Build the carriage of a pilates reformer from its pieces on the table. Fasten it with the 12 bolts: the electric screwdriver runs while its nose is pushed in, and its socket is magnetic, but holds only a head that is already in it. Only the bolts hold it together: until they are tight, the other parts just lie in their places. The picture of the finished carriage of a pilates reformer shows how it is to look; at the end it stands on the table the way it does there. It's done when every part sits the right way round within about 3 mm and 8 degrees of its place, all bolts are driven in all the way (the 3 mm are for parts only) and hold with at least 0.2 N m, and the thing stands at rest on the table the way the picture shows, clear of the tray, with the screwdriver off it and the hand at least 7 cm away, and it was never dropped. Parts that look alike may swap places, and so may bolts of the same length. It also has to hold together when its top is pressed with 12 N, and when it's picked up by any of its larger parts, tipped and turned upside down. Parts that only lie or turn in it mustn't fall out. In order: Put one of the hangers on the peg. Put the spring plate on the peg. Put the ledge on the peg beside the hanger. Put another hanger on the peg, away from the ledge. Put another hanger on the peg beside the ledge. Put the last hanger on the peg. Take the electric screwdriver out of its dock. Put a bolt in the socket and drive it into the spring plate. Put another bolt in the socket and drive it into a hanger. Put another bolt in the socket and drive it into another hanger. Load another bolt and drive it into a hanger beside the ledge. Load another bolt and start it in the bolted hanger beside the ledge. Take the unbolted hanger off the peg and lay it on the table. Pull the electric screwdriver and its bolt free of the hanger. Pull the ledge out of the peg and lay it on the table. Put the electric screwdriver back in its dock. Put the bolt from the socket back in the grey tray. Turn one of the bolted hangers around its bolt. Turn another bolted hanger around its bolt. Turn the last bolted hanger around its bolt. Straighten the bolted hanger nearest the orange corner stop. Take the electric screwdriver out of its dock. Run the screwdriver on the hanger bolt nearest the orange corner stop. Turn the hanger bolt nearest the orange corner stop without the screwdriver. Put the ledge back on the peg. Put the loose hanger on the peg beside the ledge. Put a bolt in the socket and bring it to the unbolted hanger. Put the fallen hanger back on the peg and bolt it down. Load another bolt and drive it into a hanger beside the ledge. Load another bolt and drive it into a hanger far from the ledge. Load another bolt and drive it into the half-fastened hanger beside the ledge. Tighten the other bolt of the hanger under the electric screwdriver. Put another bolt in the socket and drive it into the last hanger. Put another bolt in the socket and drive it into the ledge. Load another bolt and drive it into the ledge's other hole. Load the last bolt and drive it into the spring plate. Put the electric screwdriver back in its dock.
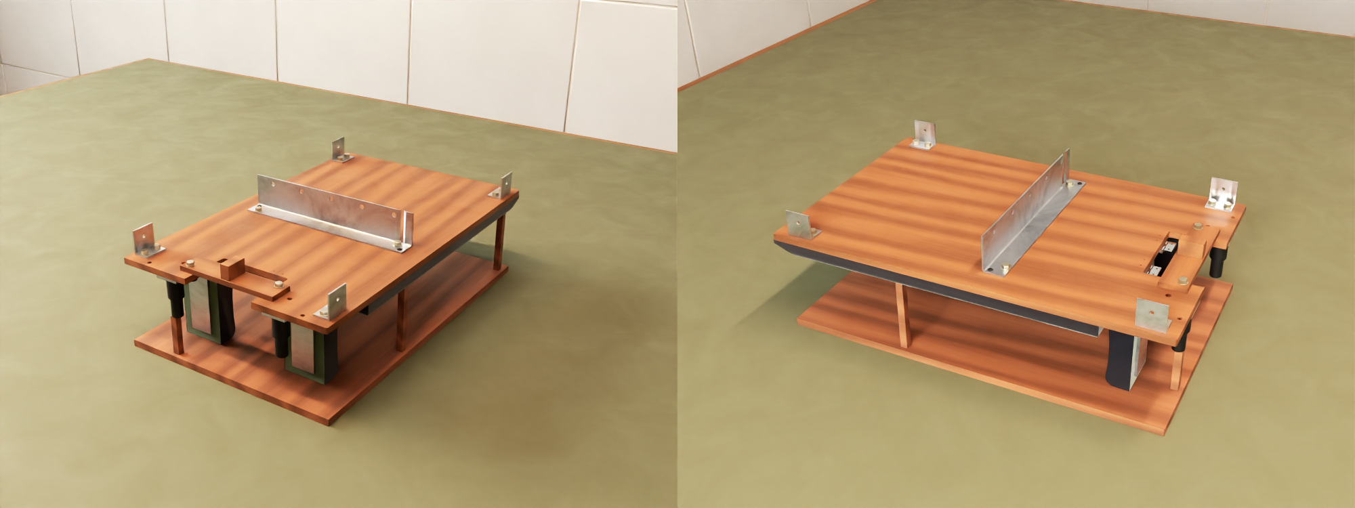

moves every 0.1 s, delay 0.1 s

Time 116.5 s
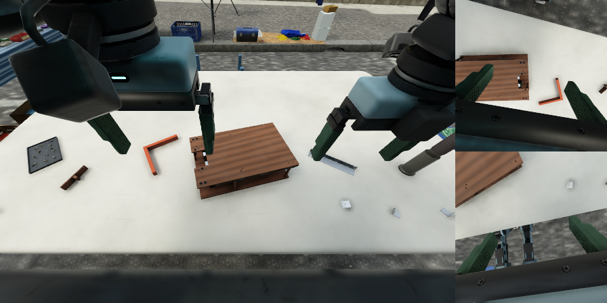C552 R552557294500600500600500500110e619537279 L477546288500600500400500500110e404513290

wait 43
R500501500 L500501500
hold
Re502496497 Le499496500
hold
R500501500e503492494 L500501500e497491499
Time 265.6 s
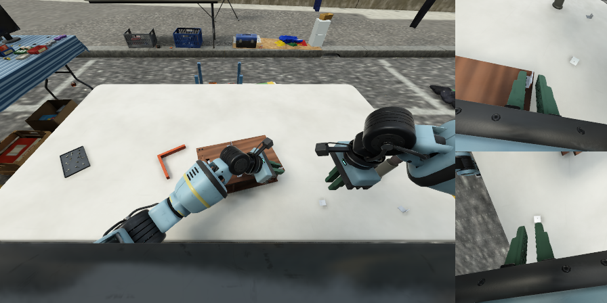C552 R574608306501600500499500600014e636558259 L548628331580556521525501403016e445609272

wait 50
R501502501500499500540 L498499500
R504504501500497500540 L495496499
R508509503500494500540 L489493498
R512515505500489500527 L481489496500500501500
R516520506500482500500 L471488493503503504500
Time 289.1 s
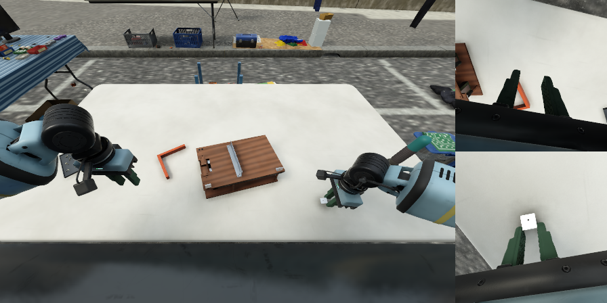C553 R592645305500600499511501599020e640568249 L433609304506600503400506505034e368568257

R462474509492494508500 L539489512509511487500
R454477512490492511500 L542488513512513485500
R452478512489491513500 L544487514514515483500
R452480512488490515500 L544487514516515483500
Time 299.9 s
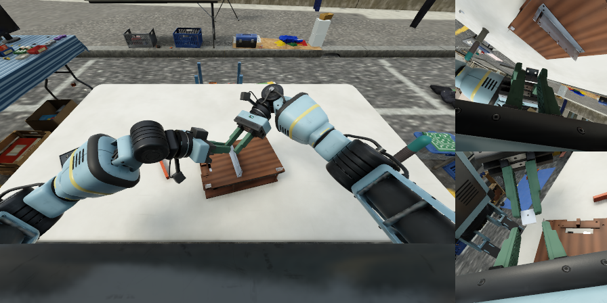C553 R505602329437539432437526573034e572576297 L498598327573557539438529573019e392590272

R531492511503501494500 L478513518483491508500
R540496503505502489500 L480518522478487511500
R542502492507503485500 L484519522477484512500e515485521
R539508483508504483500 L484518521478483513500
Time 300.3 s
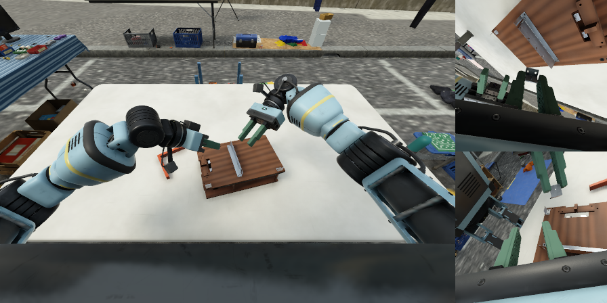C553 R519599332441549436442529576034e586573296 L490604334559574532424537554019e396584278

R538510479509505481500 L483518521478481514500
R539511479511506479500 L483519521478479515500
R539509480512507479500 L483518521480478517500
R538509480512508479500 L483518521482478518500
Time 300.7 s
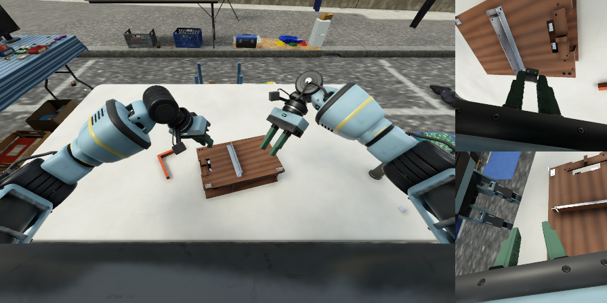C552 R536601326456577453461531587034e605568290 L480610348531594516405529513019e404576292

R538508480513509479500 L483519522485478518500
R538508479514509479500 L482521522487479517500
R539508480514509481500 L485522518491484514500
R540508480513509482500 L489522513495489510500
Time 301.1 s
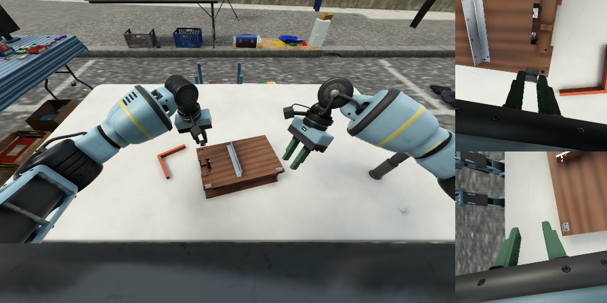C552 R550604318475593473480522595034e621562278 L473617356507600502402507482019e419571299

R540508479513508484500 L494518507498494505500
R538507479512508486500 L498511503
R533505482510506489500 L501506501
R526504485507504492500 L501503500
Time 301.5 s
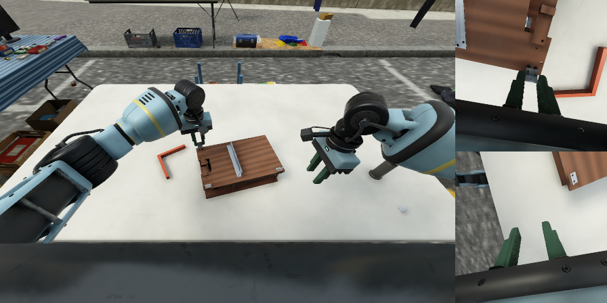C552 R567607310494600494496506600034e632558265 L471624359500600499403500475019e422572299

R517502490504503495500 L500502500
R510501494502502497500
R505501497
R503501498
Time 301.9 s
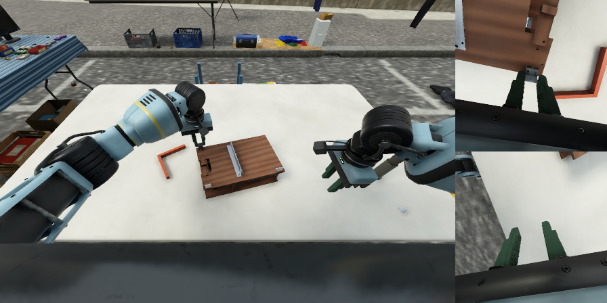C552 R574608306501600500500500600034e635557260 L471624359501600499403500475019e422572299

hold
hold
hold
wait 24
L499502500
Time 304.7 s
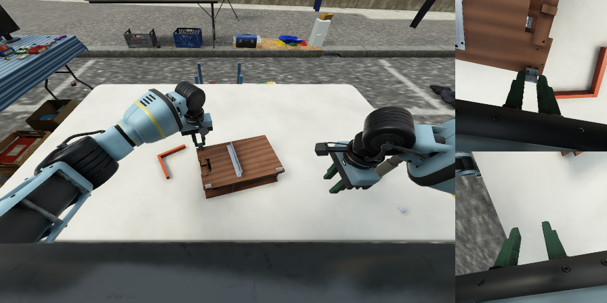C552 R574608306501600500500500600034e636557260 L471624359501600499403500475019e422572299

L499504500499500499500
L499505500498500499500
L500504500497500499500
L500503500
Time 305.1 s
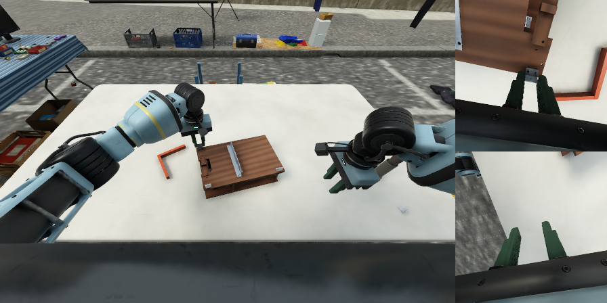C552 R574608306501600500500500600034e636557260 L471626359502600496403501475019e423573299

L500502500
L500502500
L500502500
hold
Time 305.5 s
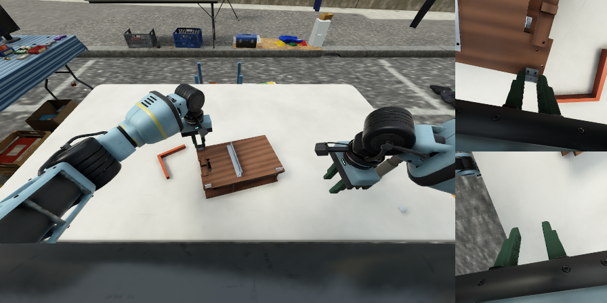C552 R574608306501600500500500600034e636557260 L471627359502600496403501475019e423573299

L500501500
L500501500
L500501500
L500501500
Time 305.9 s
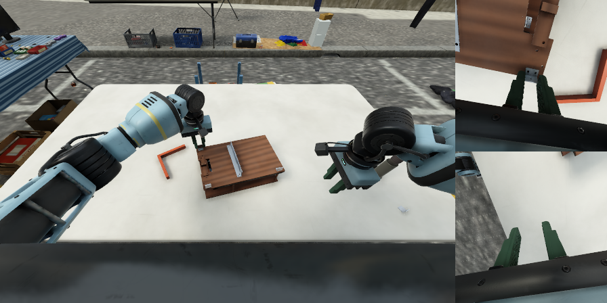C552 R574608306501600500500500600034e636557260 L471628359502600496403501475019e423573299

L500501500
L500500500
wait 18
L500500500500500500515
hold
hold
hold
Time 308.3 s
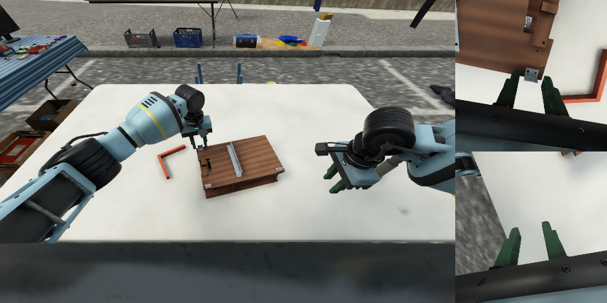C552 R574608306501600500500500600034e636557260 L471628359502600496403501475034e423573299

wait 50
L500498500
L500494500
L500487500
L500479501
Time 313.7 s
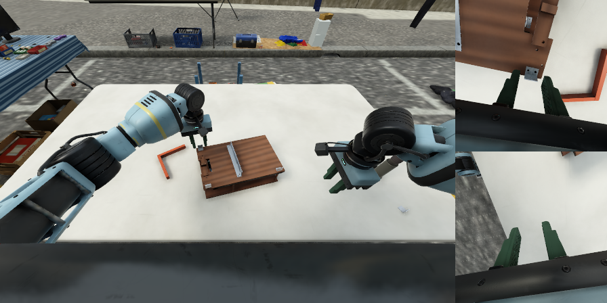C552 R574608306501600500500500600034e636557259 L471624359502600496403501475034e423572300

L499476501
L499482501
L500490501
L500495500
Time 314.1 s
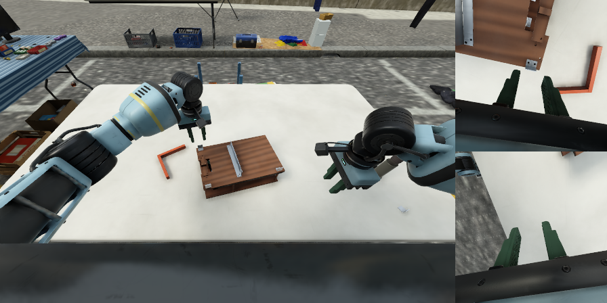C552 R574608306501600500500500600034e636557260 L471617359502600496403501475034e422569301

L500497500
hold
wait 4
B501499500
B504495500
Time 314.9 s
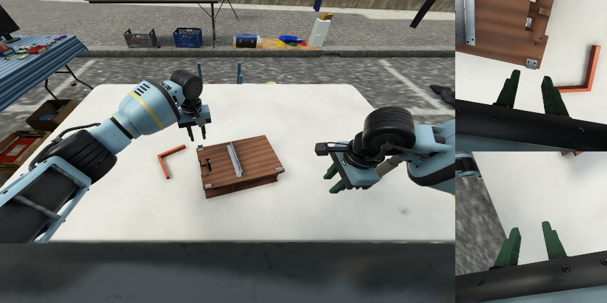C552 R574608306501600500500500600034e636557260 L471616359502600496403501475034e422569301

B510489500
B516482500
B522476500
B526472500
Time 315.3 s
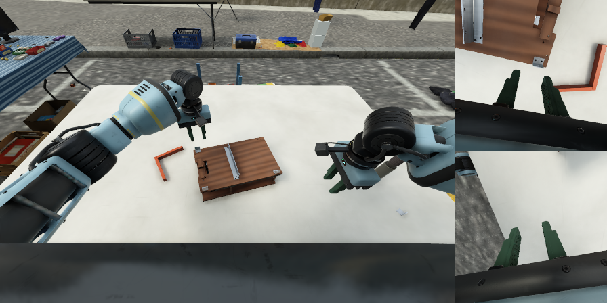C552 R575614309501600500500500600034e638563265 L471622363502600496403501475034e425575306

B529469500
B531466500
B531465499
B530467499
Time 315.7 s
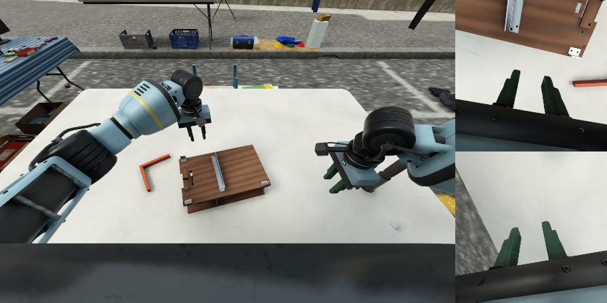C551 R580608310501600500499500600034e644557265 L476616363502600496403501475034e430569306

B527470500
B524474500
B519479500
B514485500
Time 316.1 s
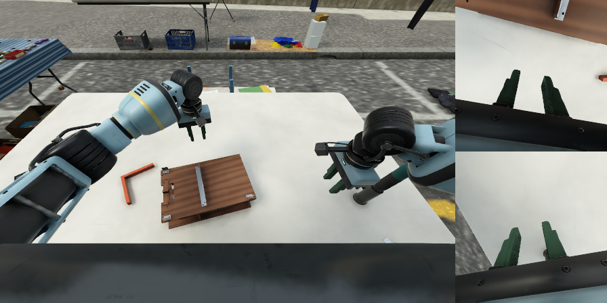C552 R579609309501600500499500600034e640558263 L475617362502600496403501475034e427570303

B507491500
hold
hold
hold
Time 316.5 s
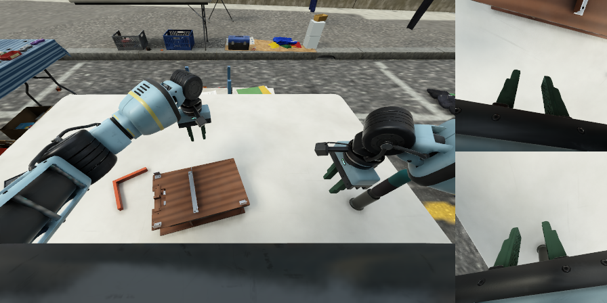C552 R572609303501600500500500600034e634557257 L469617357502600496403501475034e421569299

hold
hold
hold
hold
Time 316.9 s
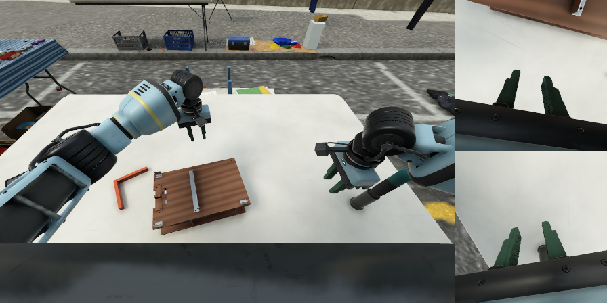C552 R573609304501600500500500600034e635557258 L470617358502600496403501475034e421569299

hold
hold
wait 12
R501500499500500500522 L499500499
R503502496500499500500 L497500496
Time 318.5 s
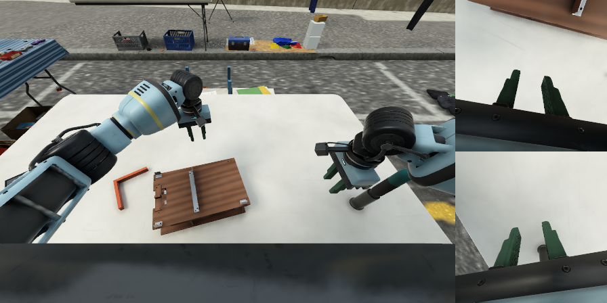C552 R573609304501600500500500600034e635557258 L470617358502600496403501475034e421569299

R505504492500498500500 L493499492500501500500
R510507486500496500500 L488498486
R515510479500493500500 L481497479500502500500
R519514472500489500500 L475496471500503500500
